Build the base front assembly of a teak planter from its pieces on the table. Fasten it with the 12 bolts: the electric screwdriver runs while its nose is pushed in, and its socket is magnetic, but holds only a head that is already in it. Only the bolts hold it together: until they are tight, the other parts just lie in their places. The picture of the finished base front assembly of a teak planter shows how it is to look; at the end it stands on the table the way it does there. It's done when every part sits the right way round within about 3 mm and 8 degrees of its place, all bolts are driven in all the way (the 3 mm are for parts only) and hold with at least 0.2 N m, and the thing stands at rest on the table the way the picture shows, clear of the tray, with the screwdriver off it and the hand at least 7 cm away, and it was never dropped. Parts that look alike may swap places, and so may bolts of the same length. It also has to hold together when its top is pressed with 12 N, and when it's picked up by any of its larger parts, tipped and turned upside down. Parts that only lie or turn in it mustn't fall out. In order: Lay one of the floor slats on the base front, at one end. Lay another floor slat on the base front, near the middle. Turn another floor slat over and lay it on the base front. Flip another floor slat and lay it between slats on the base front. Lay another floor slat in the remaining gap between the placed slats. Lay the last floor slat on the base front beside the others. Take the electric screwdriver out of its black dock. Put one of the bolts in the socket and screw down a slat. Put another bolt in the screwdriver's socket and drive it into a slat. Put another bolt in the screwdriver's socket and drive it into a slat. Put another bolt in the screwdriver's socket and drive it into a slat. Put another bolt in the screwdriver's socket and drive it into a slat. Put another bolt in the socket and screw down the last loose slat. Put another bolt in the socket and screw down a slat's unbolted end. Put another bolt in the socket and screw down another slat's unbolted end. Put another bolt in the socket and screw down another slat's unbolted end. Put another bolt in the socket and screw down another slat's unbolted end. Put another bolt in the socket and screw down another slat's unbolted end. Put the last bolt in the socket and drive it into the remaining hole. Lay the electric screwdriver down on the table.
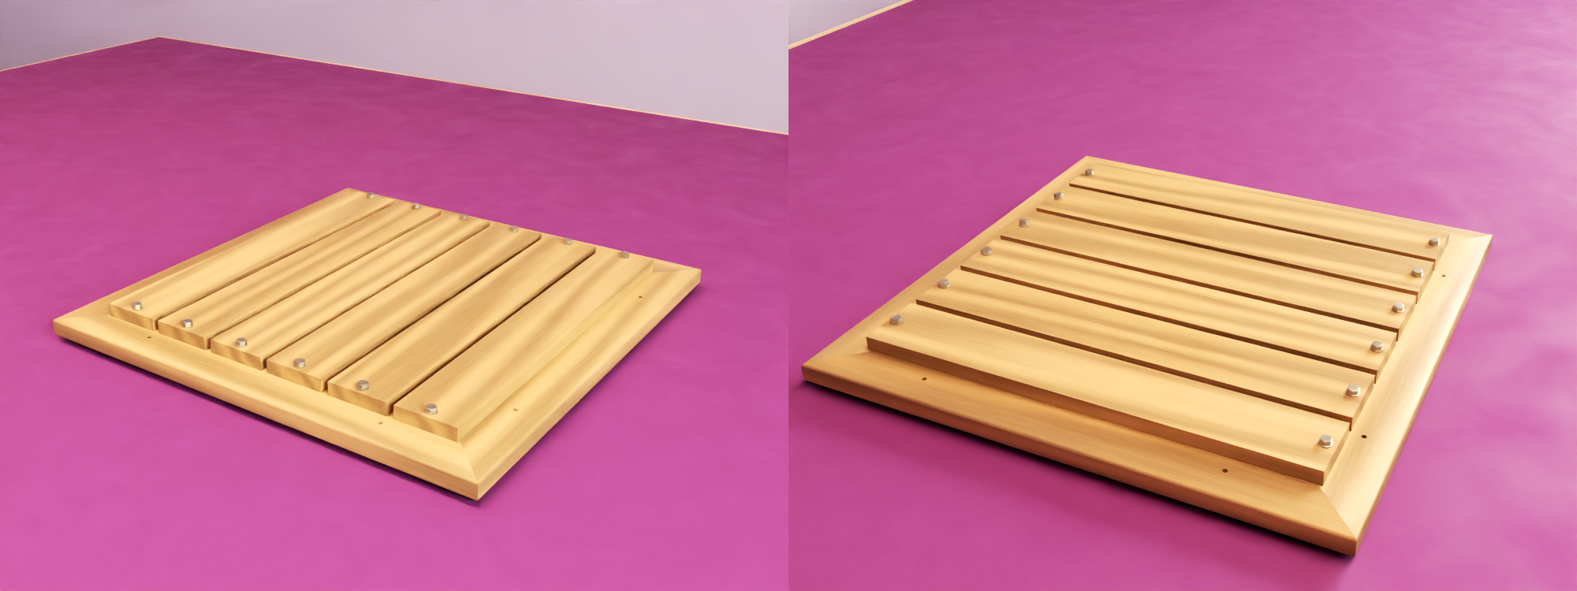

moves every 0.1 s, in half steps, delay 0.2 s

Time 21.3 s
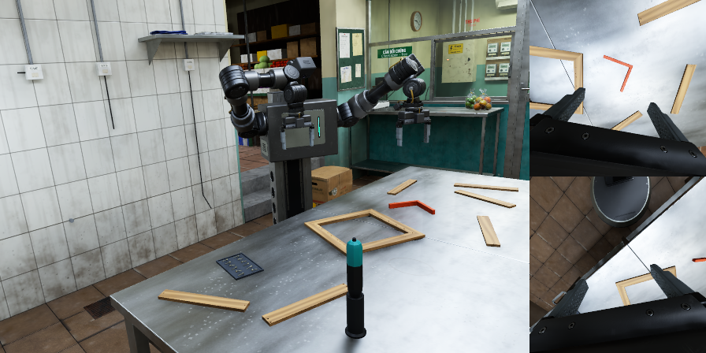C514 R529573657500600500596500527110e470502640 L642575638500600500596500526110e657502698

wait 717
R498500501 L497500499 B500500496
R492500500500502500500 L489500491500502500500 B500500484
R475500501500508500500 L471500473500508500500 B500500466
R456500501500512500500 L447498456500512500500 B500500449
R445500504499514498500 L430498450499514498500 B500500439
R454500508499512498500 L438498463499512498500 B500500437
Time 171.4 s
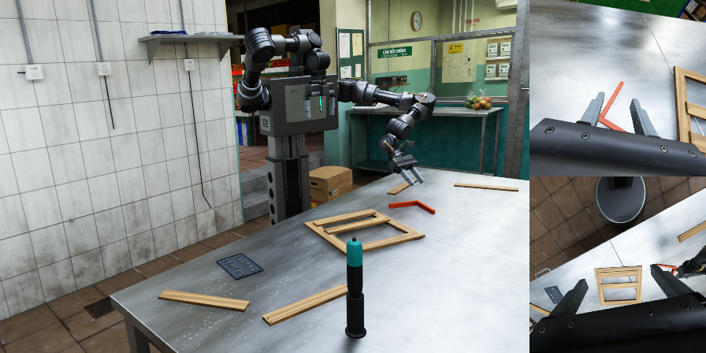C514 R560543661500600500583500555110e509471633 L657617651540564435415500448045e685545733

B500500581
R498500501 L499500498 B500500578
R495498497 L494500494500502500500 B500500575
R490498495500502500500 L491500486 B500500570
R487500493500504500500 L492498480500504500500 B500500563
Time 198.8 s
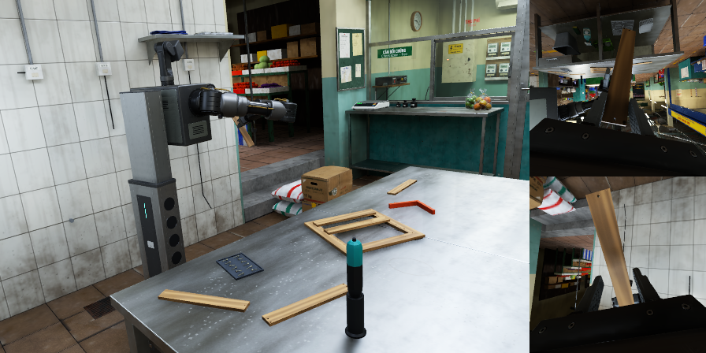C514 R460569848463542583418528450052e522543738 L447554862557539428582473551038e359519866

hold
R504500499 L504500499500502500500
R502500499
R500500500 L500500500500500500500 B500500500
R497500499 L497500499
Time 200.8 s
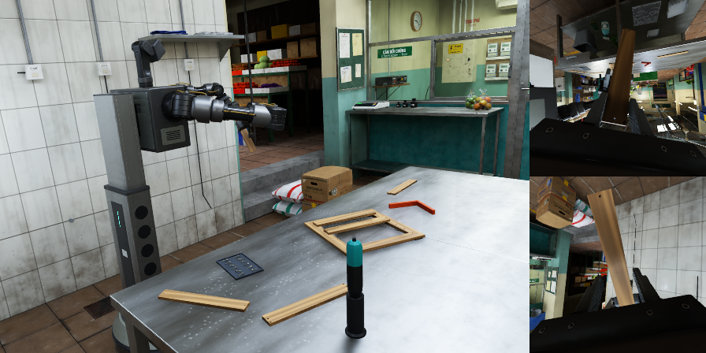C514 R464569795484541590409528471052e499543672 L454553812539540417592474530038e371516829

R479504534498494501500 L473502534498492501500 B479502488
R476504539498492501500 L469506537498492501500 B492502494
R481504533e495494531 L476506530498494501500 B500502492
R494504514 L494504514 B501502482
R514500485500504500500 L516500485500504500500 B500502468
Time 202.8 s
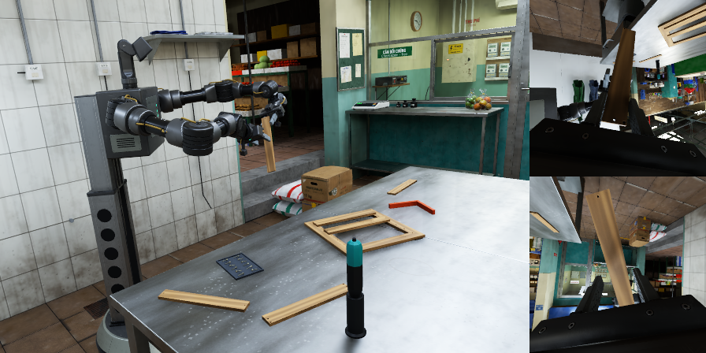C514 R493569681550542576414528542052e438542568 L498553700470540413587473458038e451515768

R499498557500490500500 L494498561498490501500 B501502489
R500498561500490500500 L492498563500490500500 B504502496
R500500554500490500500 L494498556500490500500 B510502500
R502502535 L499500536 B518502497
R505504509 L503504510 B526502492
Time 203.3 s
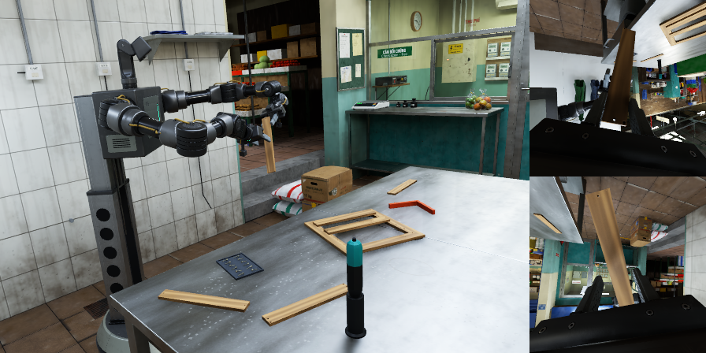C514 R494569686548541577412528540052e442544574 L498553706473540412588473461038e451518781

R506502486500502500500 L506504486 B535501487
R504502474500504500500 L506502473500504500500 B543500482
R502502474 L506500473 B550500482
R504502486 L505502484 B555499484
L504502499 B560498485
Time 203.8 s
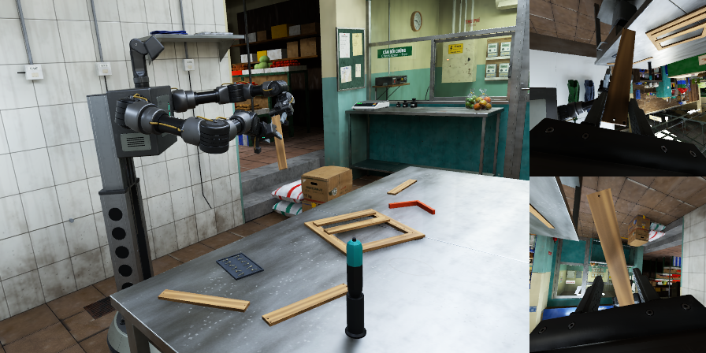C514 R512569689547541578412528538052e462544575 L515553708474539412588473462038e470518781

B564498486
R499502504 L500498506 B568498490
R500502506500498500500 L500500506 B569497491
R502502508 L500500506500498500500 B569497492
R500498506 L497498505 B569497495
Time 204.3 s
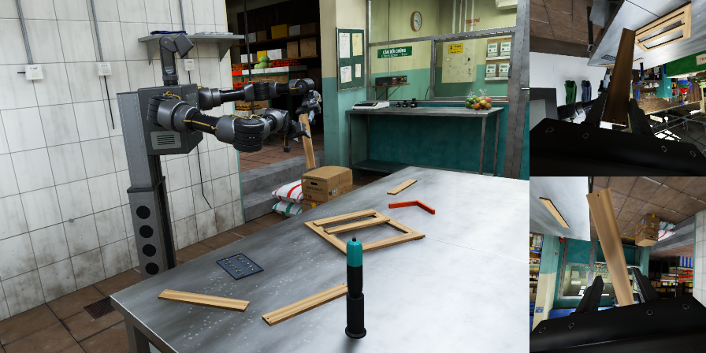C514 R545569686548541577412528539052e494544573 L549554706473539412588473461038e506518779

R499498509500498500500 L497498511500498500500 B567497498
R497498511e506492506 L498500513500498500500 B565497499
R499500511500498500500 L497500511 B561498502
R499498511500498500500 L497500509500498500500 B555498503
R497498509500498500500 L495498510 B549498503
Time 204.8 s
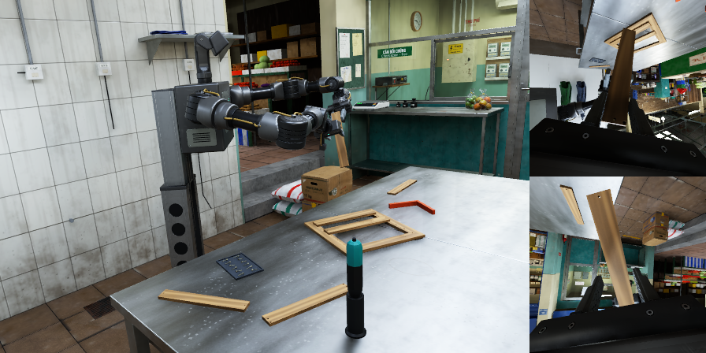C514 R581569685548542577412528539052e529543572 L585554704473539412588473461038e542519780

B543498503
R494498502 L495496504 B535498505
R497498503 L497496503500498500500 B527498505
B518499505
B510498504
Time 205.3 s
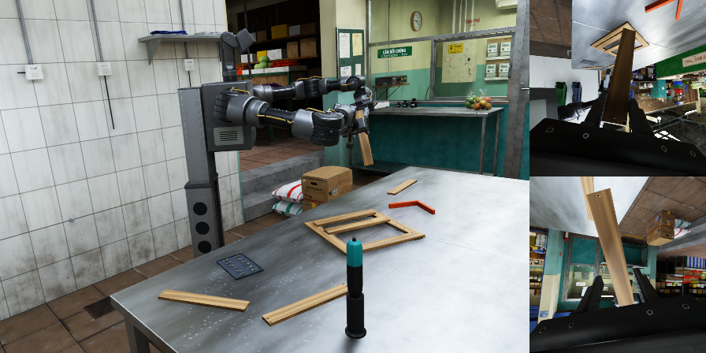C514 R605569686547542578412527538052e551543573 L608554705473540412588473461038e562519781

R494496500 L494496500
R494498494 L496498493500502500500
R496498489 L498498488
R500500487500502500500 L502498487500502500500
hold
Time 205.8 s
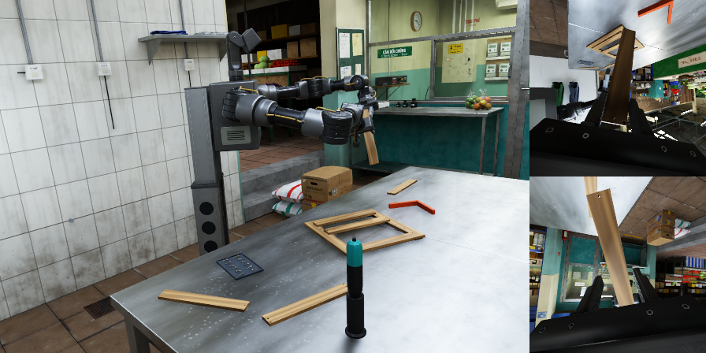C514 R607569687546542578411528537052e554543573 L611554707474539412589473462038e564519781

hold
hold
R499498503 L497500503
R501500502 L499500503
R501500502
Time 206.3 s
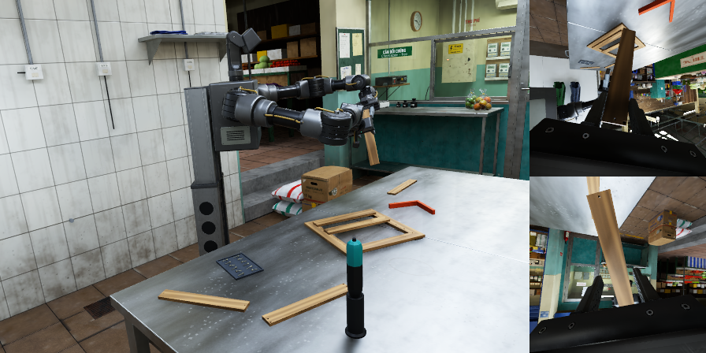C514 R608569685547542578412528538052e553543572 L612554705474539412588473462038e565519780

R500500500 L500500500 B500500500
hold
hold
hold
hold
hold
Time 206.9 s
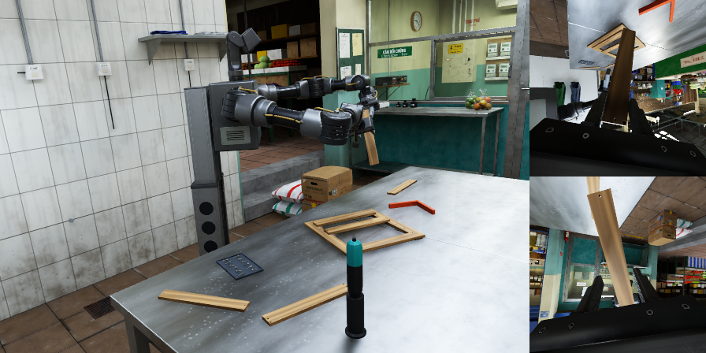C514 R608569685547542578412528538052e553543572 L612554705474539412588473462038e565519780

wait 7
R504504505500500500503
R512510517
R516516526500500500495
R518516530
R515514527
